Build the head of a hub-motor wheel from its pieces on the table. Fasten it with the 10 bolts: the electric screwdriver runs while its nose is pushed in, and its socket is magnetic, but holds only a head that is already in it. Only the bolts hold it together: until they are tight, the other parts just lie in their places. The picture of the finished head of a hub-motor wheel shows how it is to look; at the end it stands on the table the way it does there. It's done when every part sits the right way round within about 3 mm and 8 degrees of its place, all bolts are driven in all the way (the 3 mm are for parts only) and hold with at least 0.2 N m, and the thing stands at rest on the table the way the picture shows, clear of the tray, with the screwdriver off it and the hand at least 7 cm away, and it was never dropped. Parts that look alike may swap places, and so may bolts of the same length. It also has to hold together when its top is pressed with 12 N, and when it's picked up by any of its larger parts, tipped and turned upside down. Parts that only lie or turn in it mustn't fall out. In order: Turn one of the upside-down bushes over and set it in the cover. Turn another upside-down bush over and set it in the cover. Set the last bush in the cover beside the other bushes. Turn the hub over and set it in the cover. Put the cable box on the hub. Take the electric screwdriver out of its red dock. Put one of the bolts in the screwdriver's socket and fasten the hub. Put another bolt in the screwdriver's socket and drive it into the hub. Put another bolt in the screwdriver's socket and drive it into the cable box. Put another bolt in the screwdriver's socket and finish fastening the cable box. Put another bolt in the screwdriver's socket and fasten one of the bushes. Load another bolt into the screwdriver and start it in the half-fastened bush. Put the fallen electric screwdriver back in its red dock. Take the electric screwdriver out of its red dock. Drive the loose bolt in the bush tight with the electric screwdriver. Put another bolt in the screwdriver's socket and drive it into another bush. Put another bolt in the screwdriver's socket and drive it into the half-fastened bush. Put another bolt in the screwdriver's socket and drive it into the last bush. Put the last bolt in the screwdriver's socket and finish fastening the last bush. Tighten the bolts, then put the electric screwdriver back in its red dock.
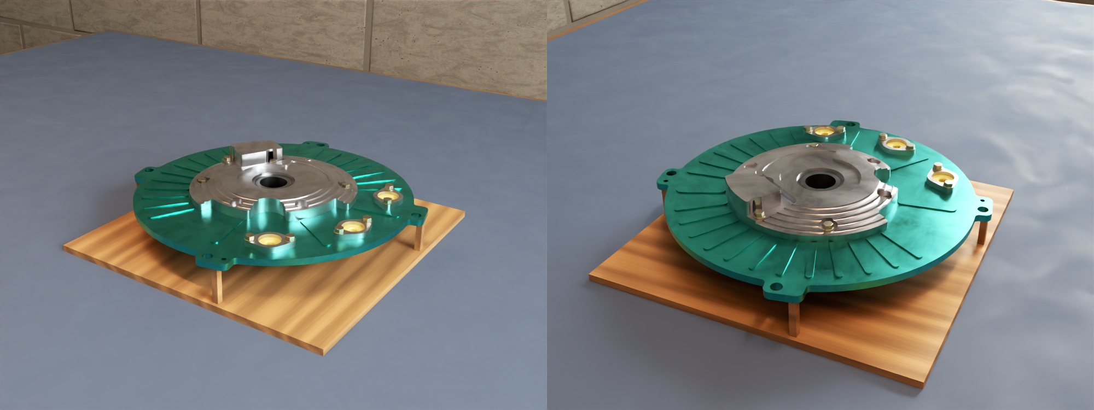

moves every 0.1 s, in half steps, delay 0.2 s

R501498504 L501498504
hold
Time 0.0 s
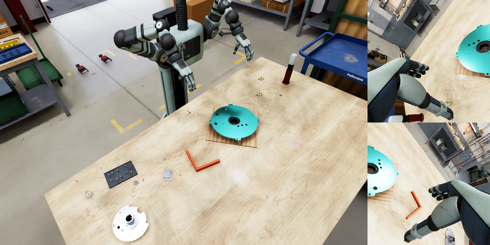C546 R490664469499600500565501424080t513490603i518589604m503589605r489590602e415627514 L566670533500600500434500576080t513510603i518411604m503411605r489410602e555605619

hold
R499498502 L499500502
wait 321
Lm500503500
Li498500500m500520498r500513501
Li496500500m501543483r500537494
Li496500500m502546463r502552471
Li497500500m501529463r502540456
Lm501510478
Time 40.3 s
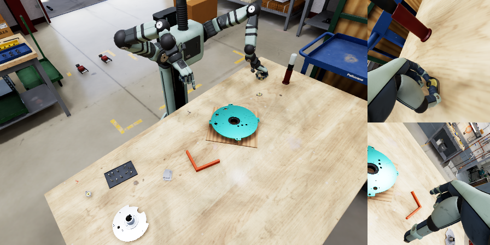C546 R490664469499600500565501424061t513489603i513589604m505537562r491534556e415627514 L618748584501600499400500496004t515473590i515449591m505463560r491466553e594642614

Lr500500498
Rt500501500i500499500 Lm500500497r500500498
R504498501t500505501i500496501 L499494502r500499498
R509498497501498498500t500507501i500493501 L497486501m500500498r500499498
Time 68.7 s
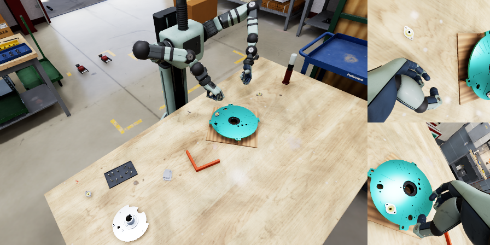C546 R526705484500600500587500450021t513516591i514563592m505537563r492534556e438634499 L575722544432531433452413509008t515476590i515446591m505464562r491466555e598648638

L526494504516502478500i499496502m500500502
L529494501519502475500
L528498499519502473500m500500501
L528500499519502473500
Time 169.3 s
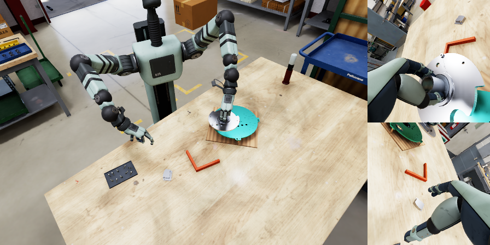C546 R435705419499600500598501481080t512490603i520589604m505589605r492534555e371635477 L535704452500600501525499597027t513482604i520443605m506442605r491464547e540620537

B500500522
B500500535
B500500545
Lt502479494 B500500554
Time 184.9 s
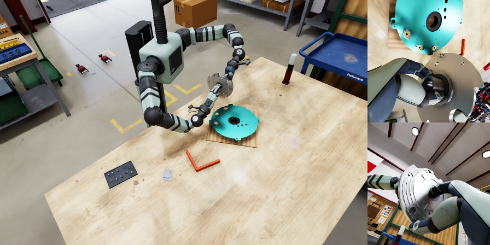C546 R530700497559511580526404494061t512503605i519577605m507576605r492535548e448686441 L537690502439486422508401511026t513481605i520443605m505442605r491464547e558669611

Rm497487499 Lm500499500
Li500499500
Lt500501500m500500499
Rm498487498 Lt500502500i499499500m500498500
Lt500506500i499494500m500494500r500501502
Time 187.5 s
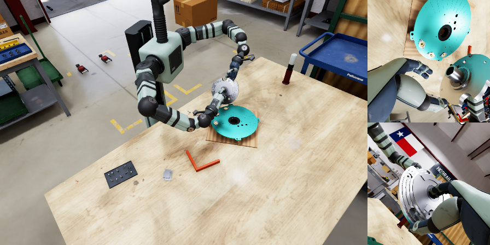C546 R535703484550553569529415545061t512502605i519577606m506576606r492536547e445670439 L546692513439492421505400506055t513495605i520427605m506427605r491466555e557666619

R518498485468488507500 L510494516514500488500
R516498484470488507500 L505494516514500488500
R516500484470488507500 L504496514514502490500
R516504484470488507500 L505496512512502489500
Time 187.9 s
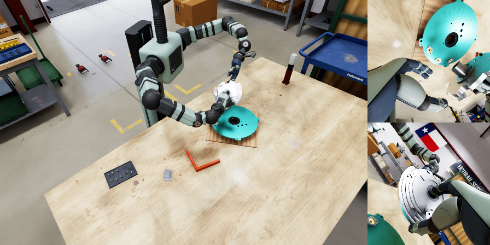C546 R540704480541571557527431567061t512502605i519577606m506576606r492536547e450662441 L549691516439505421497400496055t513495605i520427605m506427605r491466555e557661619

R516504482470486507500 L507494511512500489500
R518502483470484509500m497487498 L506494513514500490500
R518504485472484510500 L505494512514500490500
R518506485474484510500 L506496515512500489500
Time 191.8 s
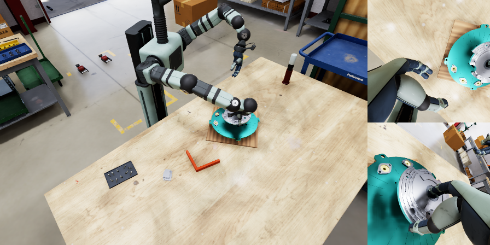C546 R555723463499600498496502600061t512503605i519577606m506576606r492536547e492662466 L555690524446549431469413461055t513495605i520427605m506427605r491466555e549638609

Rt502535495
hold
hold
Ri502483499
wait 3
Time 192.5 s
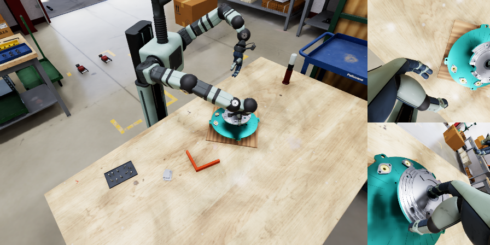C546 R555723463499600498496502600061t513503605i519577606m506576606r492536547e492662466 L555690524446549431469413461055t513495605i520427605m506427605r491466555e549638609

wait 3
R492498504502502501500
R488502505503504503500
R486508504503504505500
R486514504503504503500t501534495
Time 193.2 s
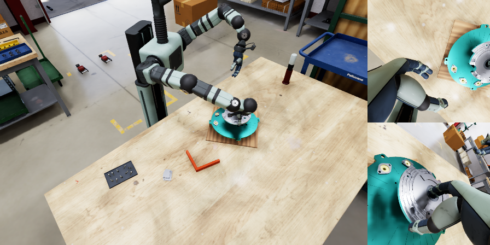C546 R554724463499600498497502600061t513503605i519577605m506576606r492536547e491662466 L555690524446549431469413462055t513495605i520427605m506427605r491466555e549638609

R491518503
R494518504
R496518505500500500500i503483500
R497516503
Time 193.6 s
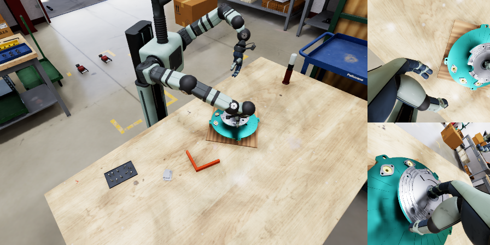C546 R553728464497600499500501600061t512503605i519577605m506576606r492536547e491663465 L555690524446549431469413461055t513495605i520427605m506427605r491466555e549638609

R495510503t503534495
R495504503
hold
R497494503
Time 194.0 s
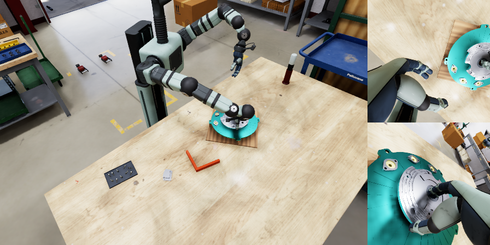C546 R553732464496600498500502600061t512503605i519578605m506576606r492536547e492666465 L555690524446549431469413461055t513495605i520427605m506427605r491466555e549638609

hold
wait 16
Rt504534495
hold
hold
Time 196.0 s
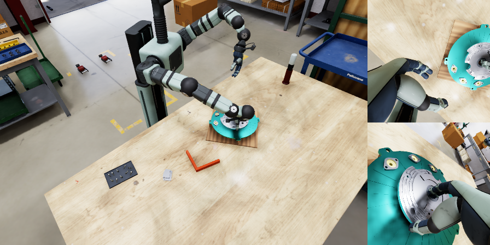C546 R553733464496600498500502600061t512503605i519578605m506576606r492536547e492666465 L555690524446549431469413461055t513495605i520427605m506427605r491466555e549638609

Rt502534495
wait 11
Rt501534495
hold
R494494504
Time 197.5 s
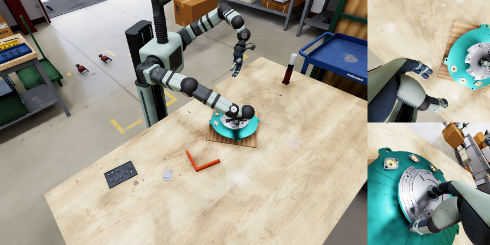C546 R553733464496600498500502600061t513503605i519578605m506576606r492536547e492666465 L555690524446549431469413461055t513495605i520427605m506427605r491466555e549638609

R494496504503502499500
R495498503
R495500503t503534495
R497500503
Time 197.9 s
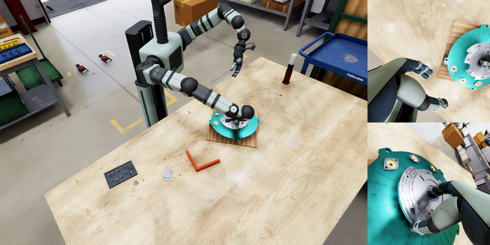C546 R553733464497600499500501600061t512503605i519578605m506577606r492536547e491666465 L555690524446549431469413462055t513495605i520427605m506427605r491466555e549638609

R497498503
hold
hold
hold
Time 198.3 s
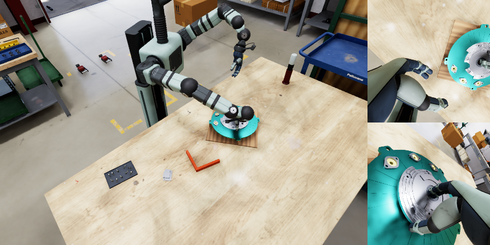C546 R553734464497600499501501600061t512503605i519578605m506576606r492536547e492667465 L555690524446549431469413462055t513495605i520427605m506427605r491466555e549638609

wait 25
Rt503534495
hold
hold
hold
hold
hold
hold
hold
R494494504501498498500
hold
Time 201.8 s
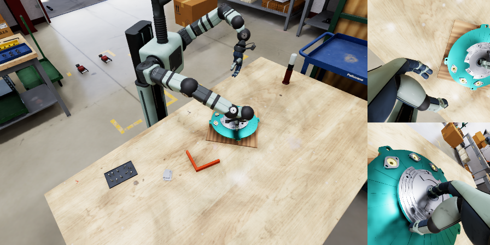C546 R553734464497600499501501600061t513503605i519578605m506576606r492536547e492667465 L555690524446549431469413462055t513495605i520427605m506427605r491466555e549638609

R495496503502496501500
R497496503502498501500
hold
R496494505503504499500
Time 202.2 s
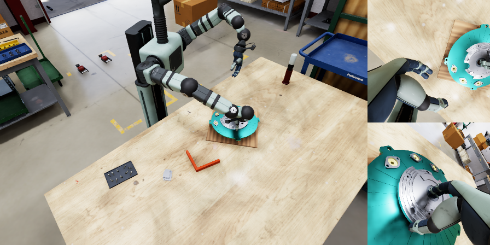C546 R553734464497600499499501600061t513503605i519578605m505576606r492536547e492667465 L555690524446549431469413462055t513495605i520427605m506427605r491466555e549638609

hold
R496492505
R496494505500498500500
hold
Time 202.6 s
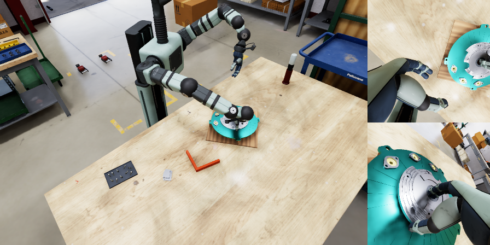C546 R553734464497600499500501600061t513503605i519578605m506576606r492536547e491666465 L555690524446549431469413461055t513495605i520427605m506427605r491466555e549638609

R495492503502496501500
hold
R494492504501502498500m496486497
hold
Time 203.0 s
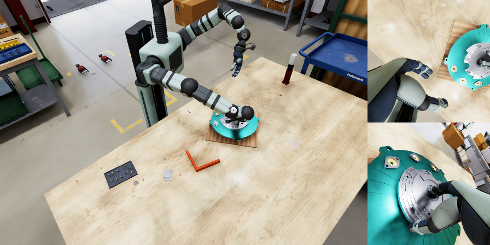C546 R553734464497600499498501600061t513503605i519578605m505576606r492536547e492667465 L555690524446549431469413461055t513495605i520427605m506427605r491466555e549638609

R494494504
R497494503502500501500
R497494503
hold
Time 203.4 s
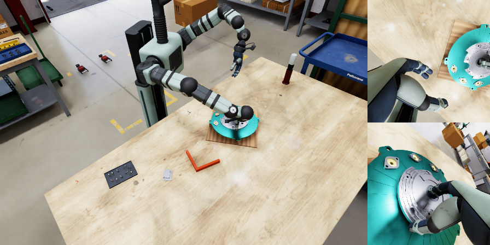C546 R553734464498600499500501600061t513503605i519578605m505576606r492536547e491666465 L555690524446549431469413461055t513495605i520427605m506427605r491466555e549638609

Rt502535495
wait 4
Rt501534495
hold
hold
hold
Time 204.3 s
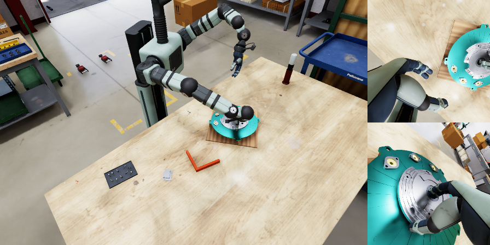C546 R553734464497600499500501600061t513503605i519578605m505577606r492536547e492666465 L555690524446549431469413461055t513495605i520427605m506427605r491466555e549638609

hold
hold
hold
hold
hold
hold
hold
hold
Rt503534495
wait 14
R495496503
R496496501500498500500
R497494501500496500500
hold
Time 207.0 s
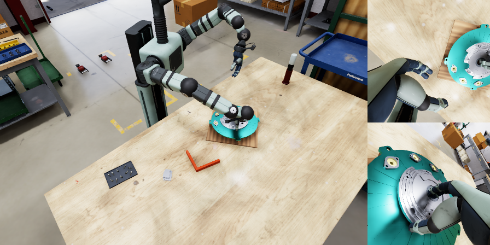C546 R553734464497600499499501600061t512503605i519578605m505577606r492536547e492667465 L555690524446549431469413461055t513495605i520427605m506427605r491466555e549638609

R498494506503500499500
R498494506503502499500
R496492505503504499500t502534495
R494492506500504500500
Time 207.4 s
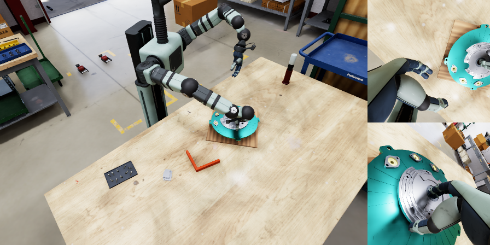C546 R553734464497600499498501600062t513503605i519578605m505577606r492536547e492667465 L555690524446549431469413461055t513495605i520427605m506427605r491466555e549638609

R494494504500500500500
R495494503502496501500m497486498
R496494501503496499500t501534495
R496494501
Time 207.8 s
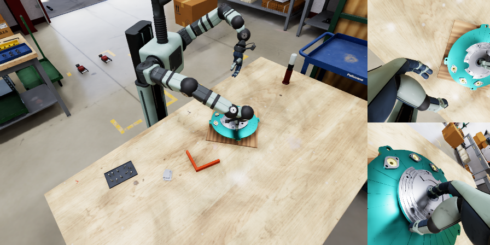C546 R553734464497600499499501600062t513503605i519578605m505577606r492536547e492666465 L555690524446549431469413461055t513495605i520427605m506427605r491466555e549638609

hold
R495494503500502500500
R496494505
R496492505t503534495
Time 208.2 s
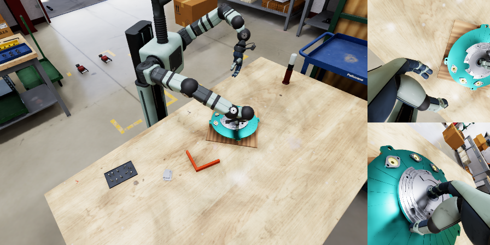C546 R553734464498600499498501600061t512503605i519578605m505577606r492536547e492667465 L555690524446549431469413461055t513495605i520427605m506427605r491466555e549638609

hold
hold
hold
hold
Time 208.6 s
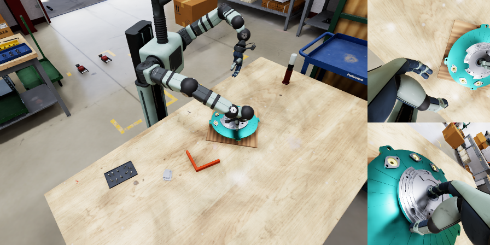C546 R553734464497600499499501600061t512503605i519578605m505577606r492536547e492666465 L555690524446549431469413461055t513495605i520427605m506427605r491466555e549638609

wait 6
Rt504534495
hold
hold
hold
Rt502534495
hold
hold
hold
hold
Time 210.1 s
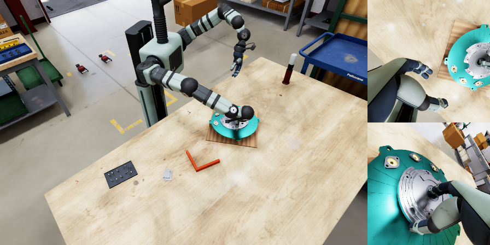C546 R553734464497600499499501600061t513503605i519578605m505577606r492536547e492666465 L555690524446549431469413461055t513495605i520427605m506427605r491466555e549638609

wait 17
R497494503502502501500
hold
R495494503
R495494503503498499500
R494494504
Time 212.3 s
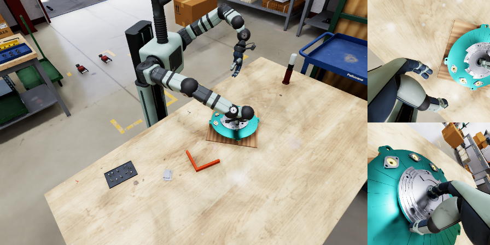C546 R553734464497600499500501600061t513503605i519578605m505577606r492536547e492667465 L555690524446549431469413461055t513495605i520427605m506427605r491466555e549638609

R494494504500504500500
R494494504500506500500
R492494504503506499500
R495492503503500499500
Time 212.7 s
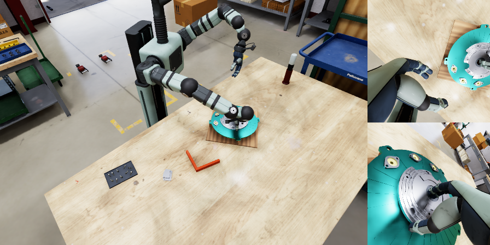C546 R553734464497600499500501600061t513503605i519578605m505577606r492536547e491666465 L555690524446549431469413461055t513495605i520427605m506427605r491466555e549638609

R496492501500496500500
R497492501500494500500
R498494499502494501500
R499494504503498499500
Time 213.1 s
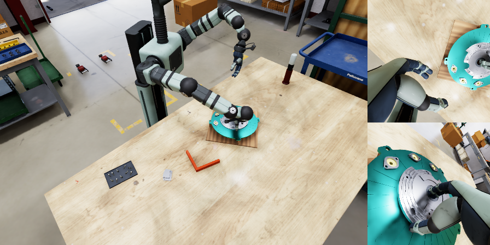C546 R552734464497600499501501600061t512503605i519578605m505577606r492536547e491666465 L555690524446549431469413461055t513495605i520427605m506427605r491466555e549638609

R498494508501504498500
R494496504
R492496504
R494496504502500501500m496485498
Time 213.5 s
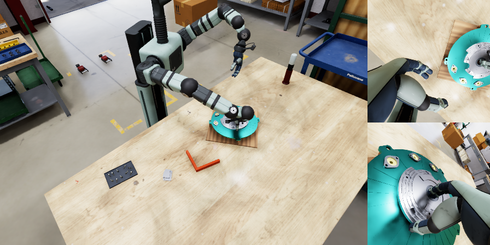C546 R553734464498600499500501600061t512503605i520578605m506577606r492536547e492666465 L555690524446549431469413461055t513495605i520427605m506427605r491466555e549638609

hold
hold
hold
hold
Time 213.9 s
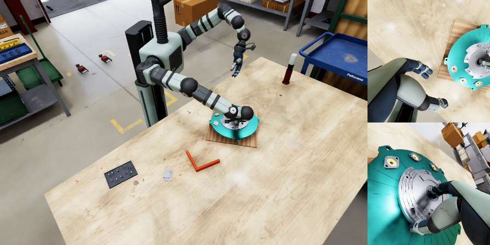C546 R553734464497600499501501600061t512503605i520578605m505577606r492536547e491666465 L555690524446549431469413461055t513495605i520427605m506427605r491466555e549638609

hold
hold
hold
Rt503534495
hold
hold
hold
hold
hold
hold
hold
hold
Rt504534495
hold
hold
hold
hold
Rt502534495
hold
hold
hold
hold
Rm497486498
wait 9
R497494503502500501500
R497496503
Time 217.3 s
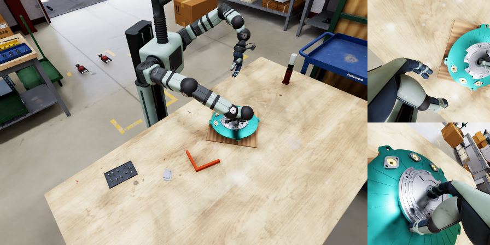C546 R553734464497600499501501600061t513503605i520578605m505577606r492536547e491666465 L555690524446549431469413461055t513495605i520427605m506427605r491466555e549638609

R497496503503500503500
R497496503503500503500t502532496i502483500
Rt501516500i501492501m498493500
R495496503502500501500t500499500i500501500m500500501
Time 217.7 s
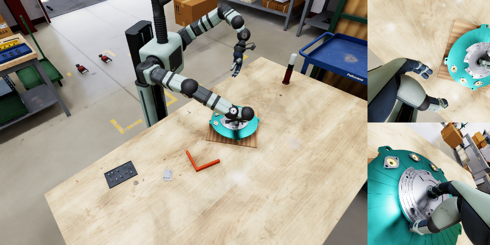C546 R553735464495600500501500600061t513503605i520578605m506577606r492536547e492669465 L555690524446549431469413461055t513495605i520427605m506427605r491466555e549638609

Rm500501500
hold
R495496503t500501500i501501500m499501499
Rt500499500i501502500
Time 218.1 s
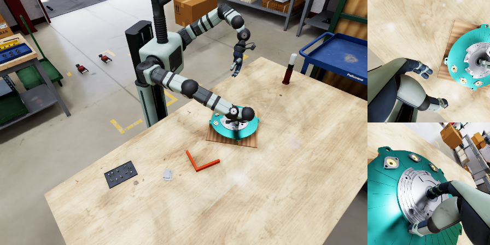C546 R553735464495600501500499600066t513500605i519579605m506578606r492536547e492669465 L555690524446549431469413462055t513495605i520427605m506427605r491466555e549638609

Rt500497500i501504500m499503500
hold
Rt500499500i501503500m500503500
Rm500501500
R497494503498500499500i501501500
R495484503497500495500m500499500
R495472503
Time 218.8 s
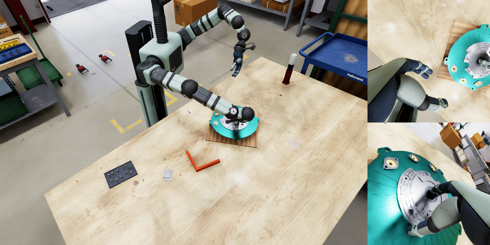C546 R553734464495600501501500600072t513498605i519583606m505582606r492536547e492669465 L555690524446549431469413461055t513495605i520427605m506427605r491466555e549638609

R497462501i501500500m501500500r500500501
R496450499t500499500i500498500m500501500r500499504
R491436495r500499504
R485426493499500502500t500499500r500499505
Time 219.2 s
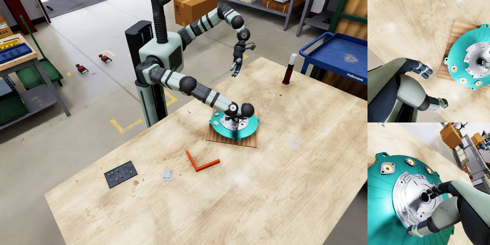C546 R553728464497600500501500600072t513498605i520583606m506582606r492536548e491664465 L555690524446549431469413462055t513495605i520427605m506427605r491466555e549638609

R482422490501500503500r500499504
R481430487r500499504
R482444486501500503500
R486460491
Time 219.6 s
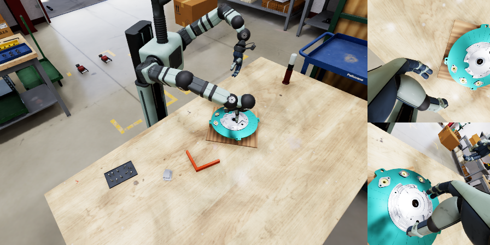C546 R550712462496600500501500600072t512497605i520581606m505582606r492534553e487656463 L555690524446549431469413462055t513495605i520427605m506427605r491466555e549638609

R490474497i500501500
R492486499
hold
hold
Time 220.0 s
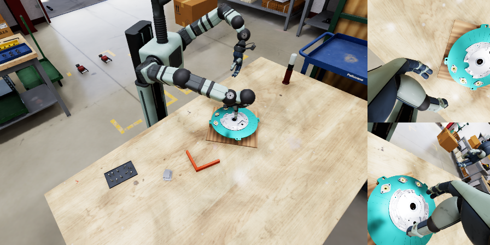C546 R548704459495600501501499600073t512497605i520582606m505582606r492534555e485652462 L555690524446549431469413462055t513495605i520427605m506427605r491466555e549638609

hold
hold
hold
hold
hold
R497498503
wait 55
R496498501500502500500t500504500i500496500m500496500 L501498503501500498500
R494494500500506500500 L504496506501502496500
R487492496500512500500t500504500i500496500m500496500 L508494507500504494500
